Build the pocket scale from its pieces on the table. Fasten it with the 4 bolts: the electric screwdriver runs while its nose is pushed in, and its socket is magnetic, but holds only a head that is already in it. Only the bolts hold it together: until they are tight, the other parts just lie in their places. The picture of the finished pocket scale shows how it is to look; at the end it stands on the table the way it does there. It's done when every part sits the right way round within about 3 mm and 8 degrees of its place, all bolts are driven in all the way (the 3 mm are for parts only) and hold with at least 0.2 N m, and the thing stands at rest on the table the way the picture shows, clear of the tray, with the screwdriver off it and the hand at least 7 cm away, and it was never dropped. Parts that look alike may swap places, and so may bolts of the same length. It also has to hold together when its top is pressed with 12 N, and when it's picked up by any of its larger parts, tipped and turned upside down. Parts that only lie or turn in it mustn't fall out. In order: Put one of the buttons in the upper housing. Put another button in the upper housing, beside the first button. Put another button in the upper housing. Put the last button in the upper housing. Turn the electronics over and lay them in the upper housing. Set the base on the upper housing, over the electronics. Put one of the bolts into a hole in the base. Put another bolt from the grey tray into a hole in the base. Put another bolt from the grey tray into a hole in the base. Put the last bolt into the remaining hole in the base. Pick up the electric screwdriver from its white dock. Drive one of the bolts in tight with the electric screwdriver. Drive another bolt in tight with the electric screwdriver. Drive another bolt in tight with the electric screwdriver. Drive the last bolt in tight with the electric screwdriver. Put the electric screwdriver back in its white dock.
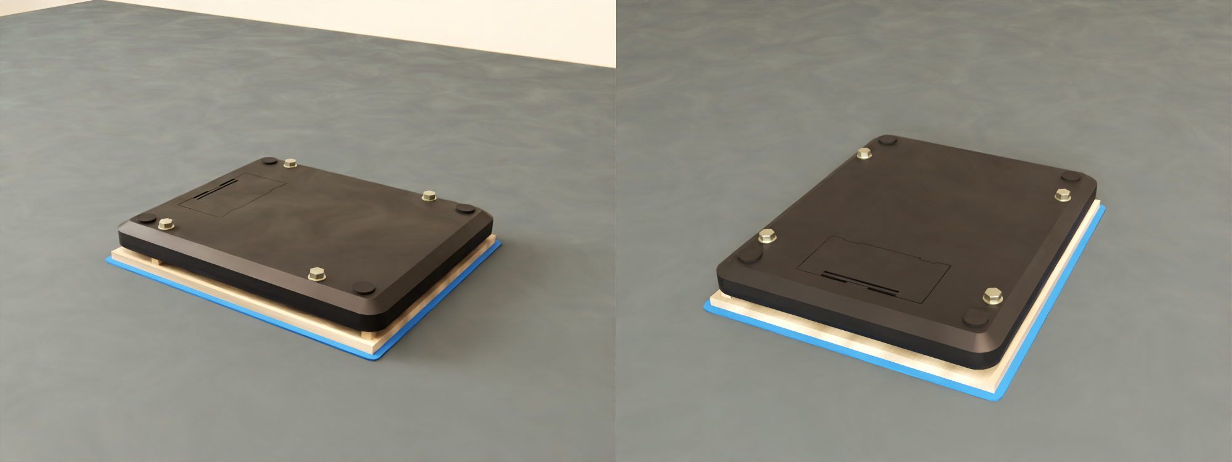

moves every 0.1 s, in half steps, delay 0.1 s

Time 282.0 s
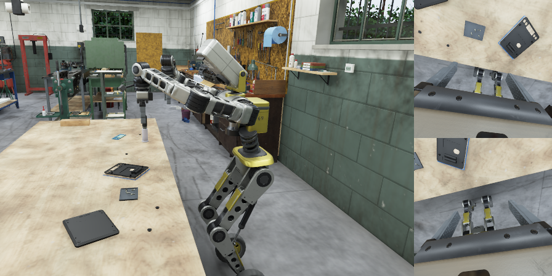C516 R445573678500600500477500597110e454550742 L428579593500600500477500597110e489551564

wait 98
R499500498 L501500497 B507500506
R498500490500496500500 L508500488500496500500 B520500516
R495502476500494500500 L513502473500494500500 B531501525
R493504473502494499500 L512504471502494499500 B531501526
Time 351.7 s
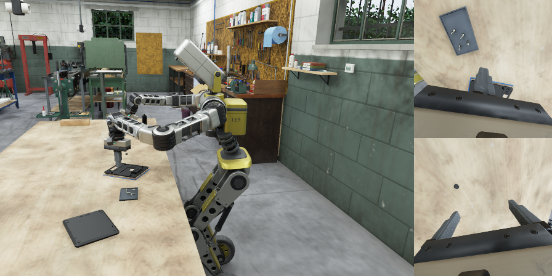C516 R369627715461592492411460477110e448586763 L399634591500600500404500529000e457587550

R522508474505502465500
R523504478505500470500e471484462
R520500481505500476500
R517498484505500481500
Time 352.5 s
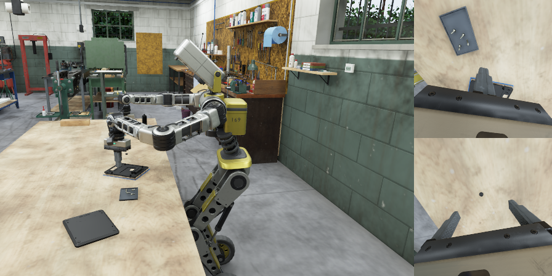C516 R378630707499600499403498478110e437581749 L399634591500600500404500529000e457586550

hold
hold
hold
hold
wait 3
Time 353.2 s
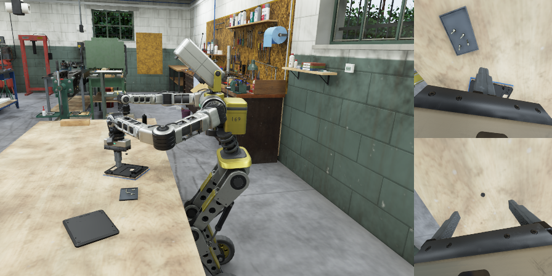C516 R378629706500600500403500478110e437580748 L399634591500600500404500529000e457586550

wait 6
R500500500500500500460
R500490500500490500460
R500482500500476500460
R498504501500458500460
R497542503500442500460
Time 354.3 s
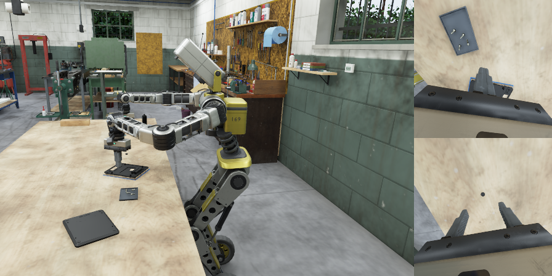C516 R378627706501600500405500470068e436579748 L399634591500600500404500529000e457586550

R499576503500430500488
R500590500500424500500
R499588498501432502500
R499576498501448502500
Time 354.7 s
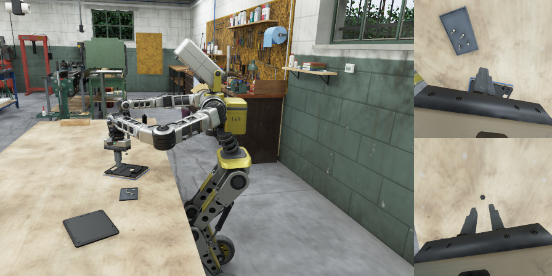C516 R378641706501600500430501429027e437585747 L399634591500600500404500529000e457586550

R500564500500470500500
R500552500498486501500
R503540501e500512500
R501528502500498500500
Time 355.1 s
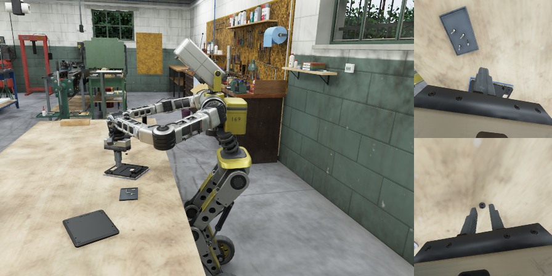C516 R378655706500600500451500413027e438591746 L399634591500600500404500529000e457586550

R501520502
R500514500
R500508500
R500508500
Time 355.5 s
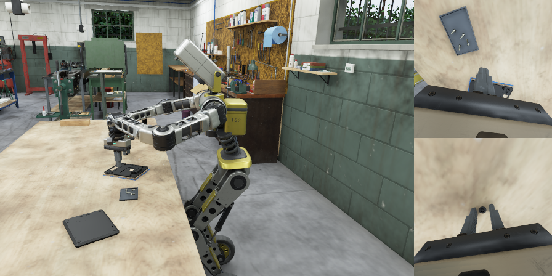C516 R378659706500600500452500412027e438592745 L399634591500600500404500529000e457587550

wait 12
R500506500
R502500499500502500500
R501496497
hold
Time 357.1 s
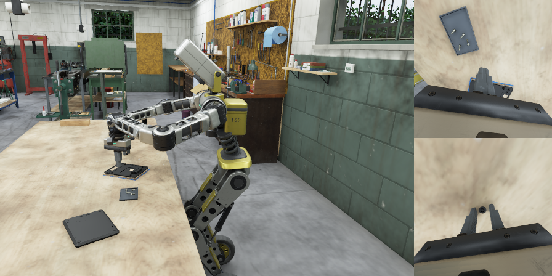C516 R378659706500600500451500413027e438592745 L399634591500600500404500529000e457587550

hold
R500500500500500500489
hold
hold
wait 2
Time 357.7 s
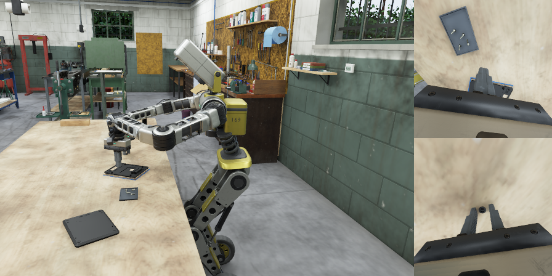C516 R378659706500600500451500413027e438592745 L399634591500600500404500529000e457587550

hold
hold
hold
hold
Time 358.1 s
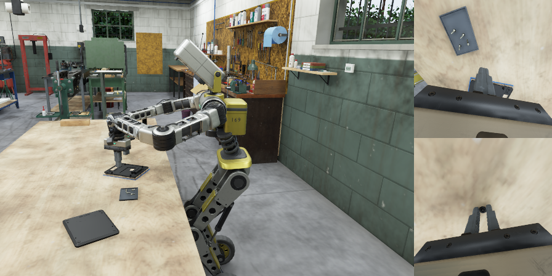C516 R378659706500600500451500413016e438592745 L399634591500600500404500529000e457587550

hold
hold
hold
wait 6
R500500500500500500494
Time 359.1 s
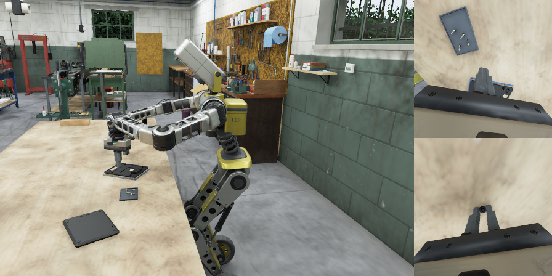C516 R378659706500600500451500413016e438592745 L399634591500600500404500529000e457587550

hold
R500500500500500500494
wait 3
R500498500
R502488499
R502474499
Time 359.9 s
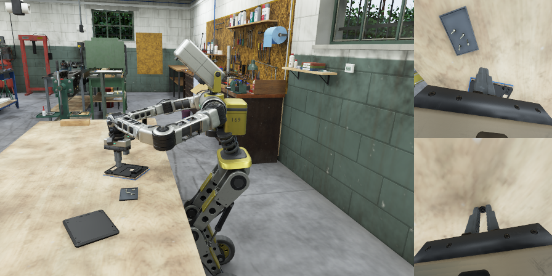C516 R378659706500600500451500413015e438592745 L399634591500600500404500529000e457587550

R501476502
hold
hold
hold
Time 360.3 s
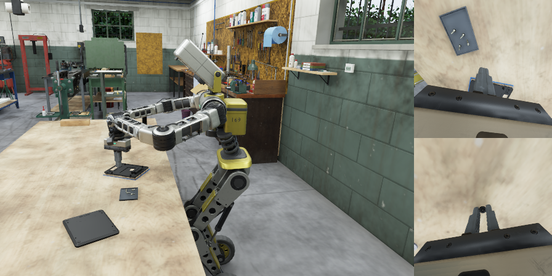C516 R378655706500600500451500413015e438591746 L399634591500600500404500529000e457587550

hold
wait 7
R501486497500504500500
R502466495500510500500
R502454473500526500500
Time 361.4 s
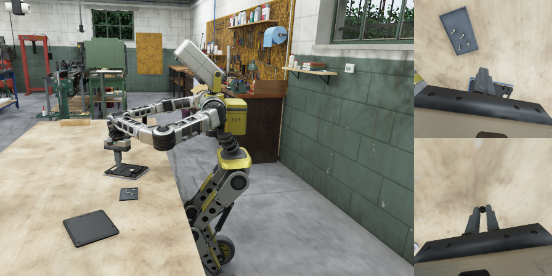C516 R378653706500600500449500414015e438590746 L399634591500600500404500529000e457587550

R501458444500544500500
R503472417500558500500
R506488409500564500500
R506498404500566500500e477500438
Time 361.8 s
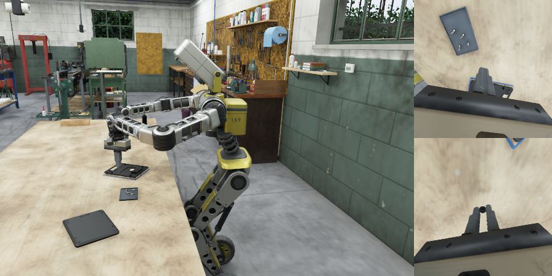C516 R379646693500600500423500436015e435588741 L399634591500600500404500529000e457587550

R507500402500566500500
R507498400500566500500
R508498399498566501500
R507502402498566501500
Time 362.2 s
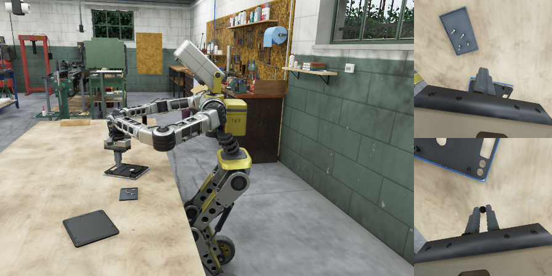C516 R380645672500600500402500479015e430589727 L399634591500600500404500529000e457587550

R505506407500564500500
R503518428500552500500
R503532454501536502500
R500538478501522502500
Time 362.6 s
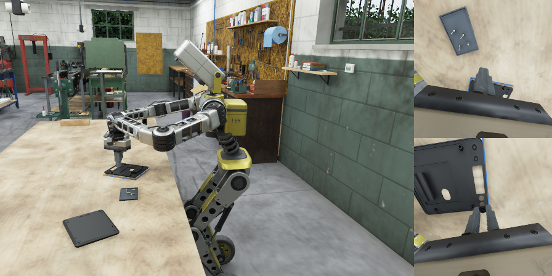C516 R382648655500600500402500521015e429590709 L399634591500600500404500529000e457587550

R501534491498512501500
R499522498
hold
hold
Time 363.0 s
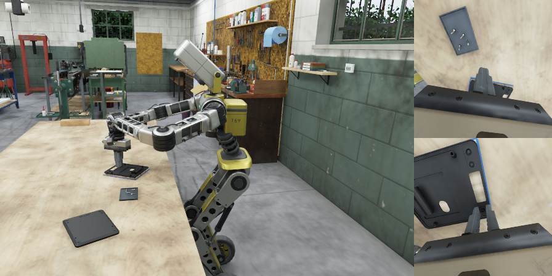C516 R382654653500600500404500529015e430593706 L399634591500600500404500529000e457587550

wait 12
R500502500
R499506498
R499510498502500499500
R499510498
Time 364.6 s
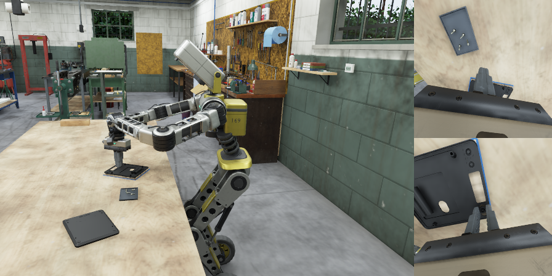C516 R382655653500600500404500528015e430594706 L399634591500600500404500529000e457587550

R500508500
hold
hold
hold
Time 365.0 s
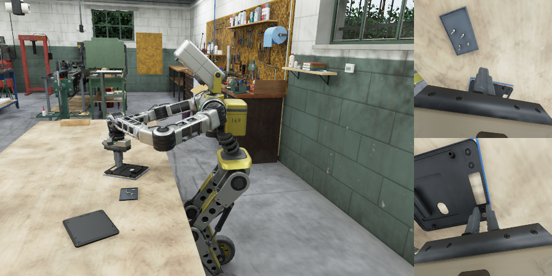C516 R382656652500600500404500529015e431594704 L399634591500600500404500529000e457587550

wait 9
R500504500500500500515
R500502500500500500505
hold
R496502502
R496500502
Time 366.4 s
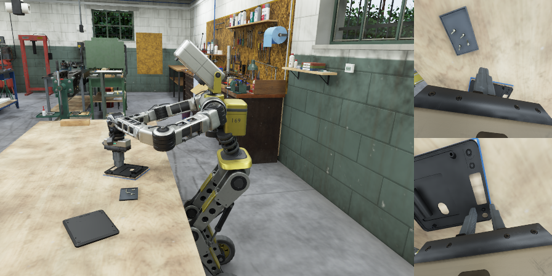C516 R382656652500600500404500528029e431594705 L399634591500600500404500529000e457587550

R498494501e498490501
R500488500
hold
R500496500
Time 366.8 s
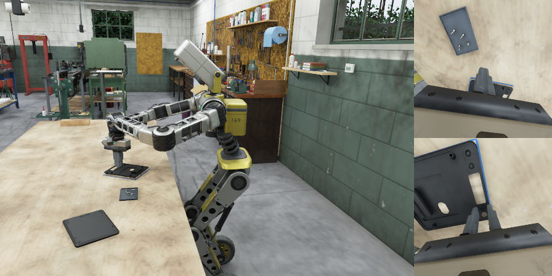C516 R381655652500600500404500528020e430593705 L399634591500600500404500529000e457587550

R500498500500500500480
hold
hold
R498504501
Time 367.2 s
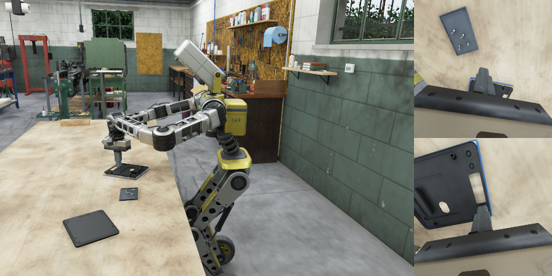C516 R381654652500600500404500528000e430592705 L399634591500600500404500529000e457587550

R498508501
R501510502
R501510502
R500508500
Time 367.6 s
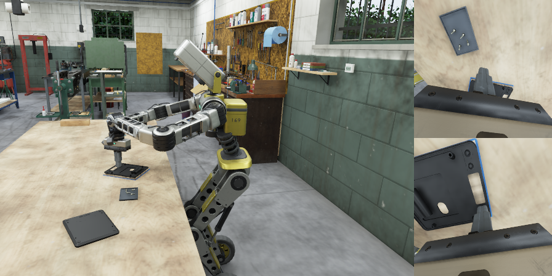C516 R381655652500600500404500528000e430593704 L399634591500600500404500529000e457587550

hold
R500504500
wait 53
R500500500
R502482499
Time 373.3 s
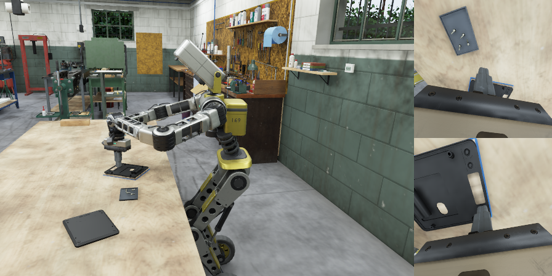C516 R381656653500600500404500528000e430593704 L399634591500600500404500529000e457587550

R502458499
R500436500
R499430503
R500442500
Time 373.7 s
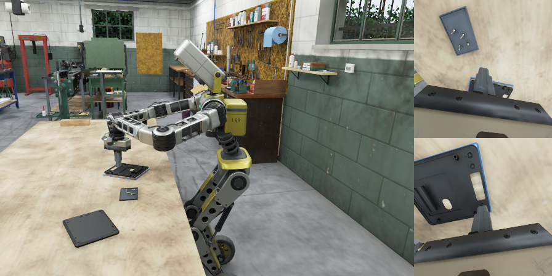C516 R381648653500600500404500529000e430590706 L399634591500600500404500529000e457587550

R500460500
R500480500
hold
hold
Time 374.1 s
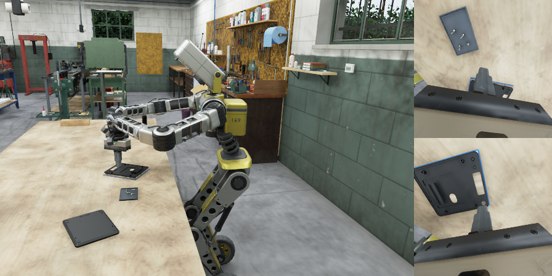C516 R381639653500600500404500528000e429586707 L399634591500600500404500529000e457587550

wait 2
B500500501
R498500496 L501500497500498500500 B500500505
R500500489500498500500 L505500491 B500500510
R501500480500496500500 L510500483500496500500 B500500517
R503500475500494500500 L512500478500494500500 B500500524
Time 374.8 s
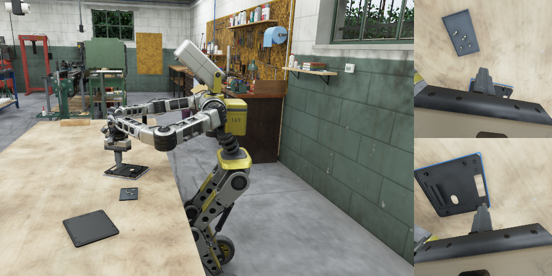C516 R381639650500600500404500527000e428586705 L400634589500600500404500527000e459587548

R502500473500494500500 L514500477500494500500 B500500530
R504498472500494500500 L515500479500496500500 B500500535
R505498474500494500500 L515500479500494500500 B500500541
R505500474500494500500 L517500478500494500500 B500500547
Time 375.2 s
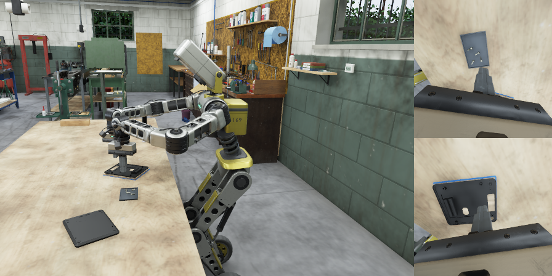C516 R383639633500600500401500514000e426585691 L410634575500600499401500515000e473587541

R506500474 L518500480500494500500 B500500553
R507500475501496502500 L517500482 B500500557
R508500477499494503500 L517500484502496499500 B500500562
R509500479498494501500 L516502487500494500500 B500500566
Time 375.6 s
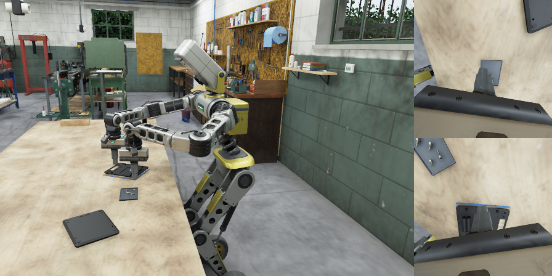C516 R391639608500600501400500495000e425584671 L428634556500600499400500495000e496587533

R509500481500496500500 L516502487500494500500 B500500570
R510500483500496500500 L515500489 B500500574
R509500485 L516498491500498500500 B500500577
R508500488500498500500 L515498494500496500500 B500500580
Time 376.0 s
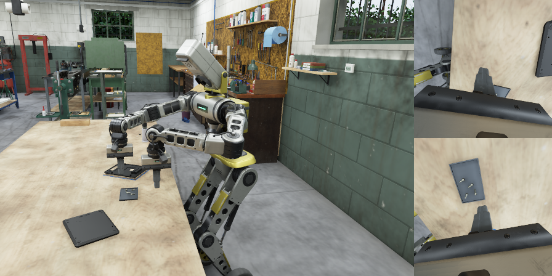C516 R407639579500600500404500471000e427584648 L455634537500600500404500472000e526586531

R509500490500496500500 L513500495 B500500582
R510500492 L511500495500498500500 B500500584
R508500493 L510500498500498500500 B500500585
R507500495 L508500499 B500500586
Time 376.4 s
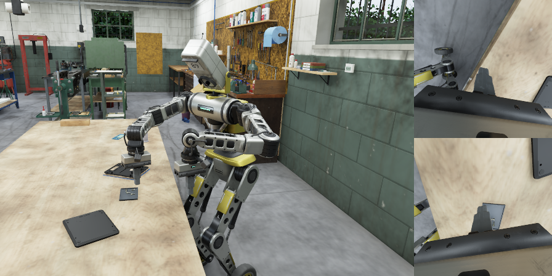C516 R431639552500600500415500447000e436583624 L489634525500600500415500448000e560586537

R505498496500498500500 L506500500 B500500587
B500500587
R502500499 B500500586
R500500500 B500500585
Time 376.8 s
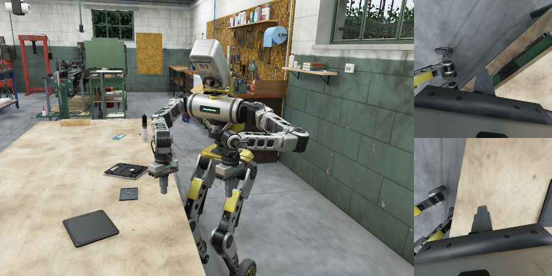C516 R458639535500600501430500429000e449583604 L521634522500600500429500429000e591586552

R496500502 L497502499 B500500584
R494500502 L496502500 B500500582
R494500500500502500500 L493500499 B500500579
R490500502 L490498497500502500500 B500500577
